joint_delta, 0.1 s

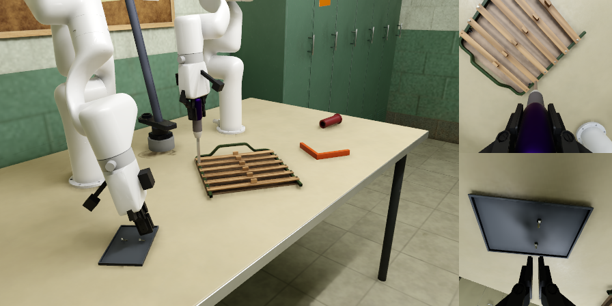R joints 1 7 -13 145 36 23 90, 476 -412 53, 21 16 -96, -71 71 -3, 8. L joints 77 -7 -14 129 -6 57 77, 265 -46 202, 6 2 -100, 17 -99 -1, 36. Camera 1127 -812 512, -64 68 -37, 73 68 -2

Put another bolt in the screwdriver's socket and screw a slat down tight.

R500500500500500500500501 L500497500502498499501464
